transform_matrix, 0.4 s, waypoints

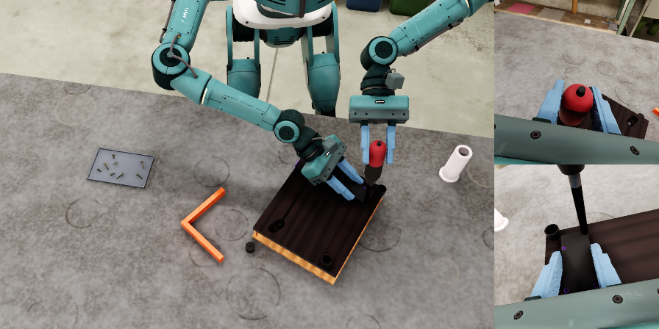R 598 65 825, 52 67 -52, 79 -61 0, 38. L 642 70 1013, 89 -12 -44, -18 -98 -10, 34. Base. Camera 1154 -239 1830, -54 6 -84, 10 100 0
right matrix: 0.319 0.791 0.522 0.598 0.413 -0.611 0.675 0.065 0.853 0.001 -0.522 0.825; gripper: 0.038
left matrix: 0.416 -0.185 0.890 0.642 -0.167 -0.978 -0.125 0.070 0.894 -0.097 -0.438 1.013; gripper: 0.034
base: 0.000 0.000 0.000

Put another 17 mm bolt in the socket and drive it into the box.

right matrix: 0.318 0.793 0.520 0.599 0.416 -0.609 0.675 0.065 0.852 0.002 -0.524 0.823; gripper: 0.020
left matrix: 0.416 -0.186 0.890 0.642 -0.181 -0.976 -0.120 0.069 0.891 -0.111 -0.440 1.011; gripper: 0.010
